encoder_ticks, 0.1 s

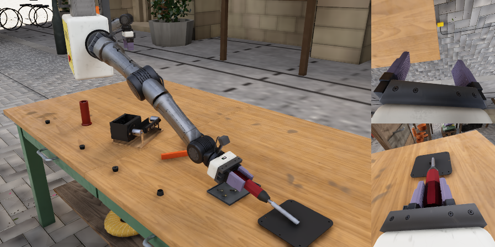R joints 51 78 -117 30 -23 -19 -5, 273 -1015 828, 36 -89 -27, -93 -37 0, 30. L joints -10 74 29 130 90 -115 35, 312 456 985, 0 0 -100, 0 100 0, 94. Torso joints 256. Base. Camera -197 -1709 1363, 35 85 -39, 92 -39 -2
2629,2938,713,2395,1783,1831,1986,30,1940,2887,2380,3530,3069,741,2443,94,256,0,0,2048

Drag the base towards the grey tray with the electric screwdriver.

2660,2936,717,2412,1799,1827,1934,0,1942,2890,2377,3528,3069,745,2443,94,256,0,0,2048
